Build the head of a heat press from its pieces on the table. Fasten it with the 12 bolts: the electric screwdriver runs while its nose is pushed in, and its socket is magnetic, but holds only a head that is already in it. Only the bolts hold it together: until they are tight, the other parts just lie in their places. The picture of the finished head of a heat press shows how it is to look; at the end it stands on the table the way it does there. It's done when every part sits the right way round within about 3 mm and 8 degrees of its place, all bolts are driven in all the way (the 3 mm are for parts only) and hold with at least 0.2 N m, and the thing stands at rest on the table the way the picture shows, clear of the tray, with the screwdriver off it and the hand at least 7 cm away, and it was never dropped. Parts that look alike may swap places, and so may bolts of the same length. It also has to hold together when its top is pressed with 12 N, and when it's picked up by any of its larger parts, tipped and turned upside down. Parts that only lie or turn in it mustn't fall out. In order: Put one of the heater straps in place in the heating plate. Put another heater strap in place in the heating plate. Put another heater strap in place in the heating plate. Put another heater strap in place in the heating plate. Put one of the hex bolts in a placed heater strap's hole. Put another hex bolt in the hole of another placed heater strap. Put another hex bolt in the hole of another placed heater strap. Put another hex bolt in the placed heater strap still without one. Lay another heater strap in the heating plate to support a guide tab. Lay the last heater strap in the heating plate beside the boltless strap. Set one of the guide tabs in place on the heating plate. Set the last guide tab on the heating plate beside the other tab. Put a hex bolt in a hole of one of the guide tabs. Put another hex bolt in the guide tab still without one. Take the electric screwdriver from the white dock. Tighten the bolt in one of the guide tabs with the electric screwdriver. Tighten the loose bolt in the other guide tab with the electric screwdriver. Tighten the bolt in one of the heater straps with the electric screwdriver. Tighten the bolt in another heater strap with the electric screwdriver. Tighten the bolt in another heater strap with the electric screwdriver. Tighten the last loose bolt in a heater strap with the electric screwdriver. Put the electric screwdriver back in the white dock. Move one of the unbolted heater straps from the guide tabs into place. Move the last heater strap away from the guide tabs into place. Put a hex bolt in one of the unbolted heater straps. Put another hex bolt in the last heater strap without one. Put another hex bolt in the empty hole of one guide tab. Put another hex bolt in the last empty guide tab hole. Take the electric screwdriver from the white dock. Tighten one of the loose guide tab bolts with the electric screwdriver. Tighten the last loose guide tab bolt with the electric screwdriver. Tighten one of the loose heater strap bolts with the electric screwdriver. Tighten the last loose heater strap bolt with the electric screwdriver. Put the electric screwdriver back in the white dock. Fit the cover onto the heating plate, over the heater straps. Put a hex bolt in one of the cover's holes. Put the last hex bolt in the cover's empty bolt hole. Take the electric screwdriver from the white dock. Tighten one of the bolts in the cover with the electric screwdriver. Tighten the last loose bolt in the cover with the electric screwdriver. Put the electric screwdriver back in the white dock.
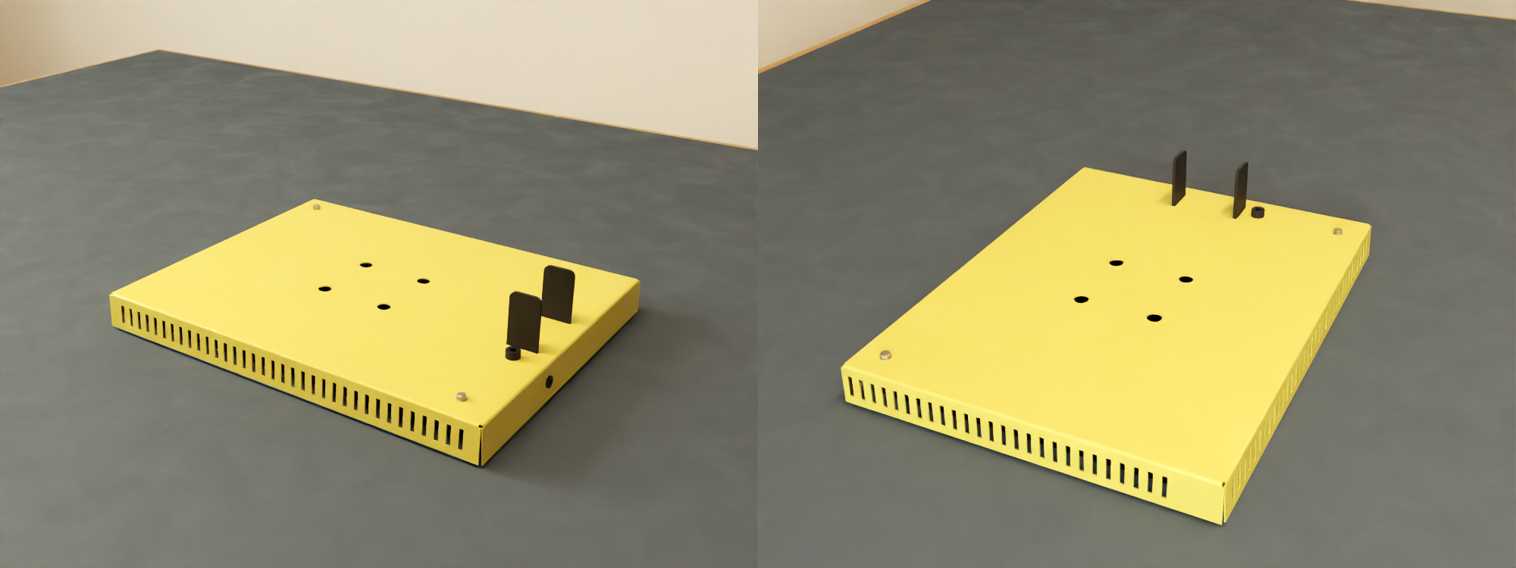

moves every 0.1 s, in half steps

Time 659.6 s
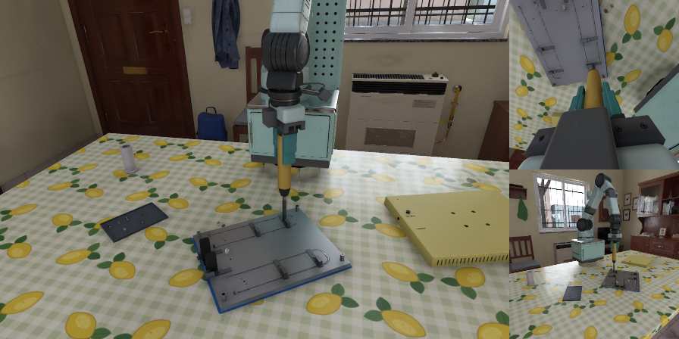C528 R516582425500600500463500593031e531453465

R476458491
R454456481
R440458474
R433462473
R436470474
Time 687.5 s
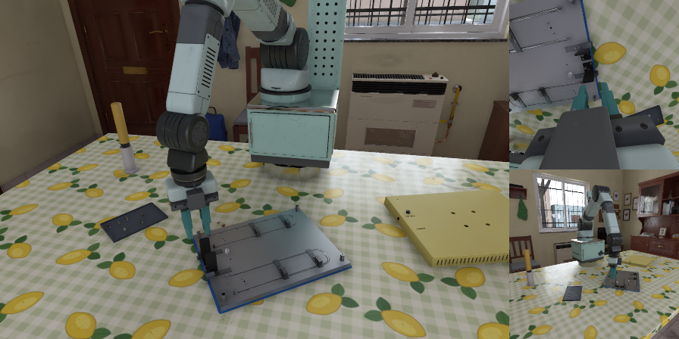C528 R468611397500600500407500463026e489485438

hold
hold
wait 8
R500506500
R500514500
R503522501
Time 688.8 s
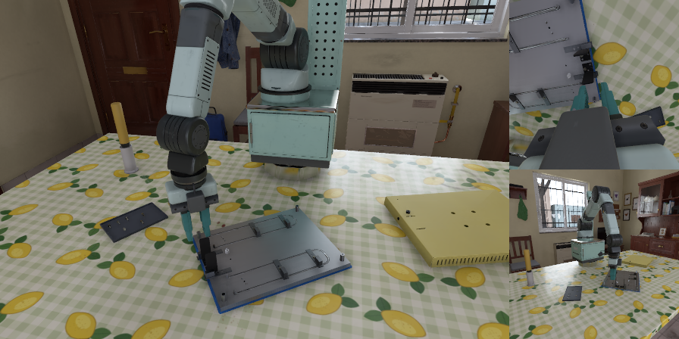C528 R468613397500600500407500463026e489486438

R503530501
R503534501500498500500
R500534500
R498532501
R498528501
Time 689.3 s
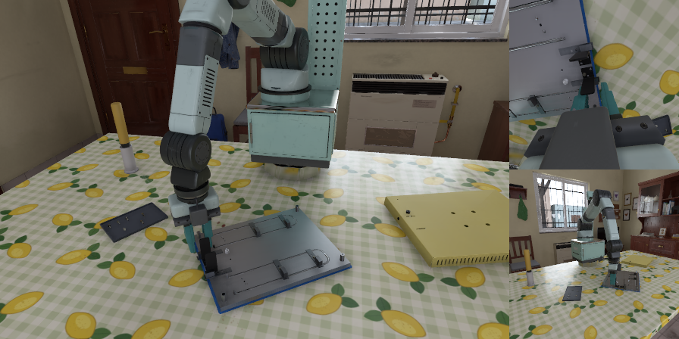C528 R468621398500600500407500462026e487492435

R500522500
R500514500
R500510500
R500506500
hold
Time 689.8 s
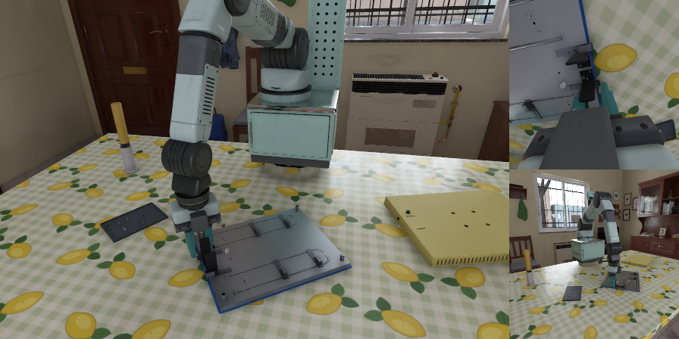C528 R468625398500600500407500462026e486495433

R500500500500500500474
hold
hold
hold
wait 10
R499496503
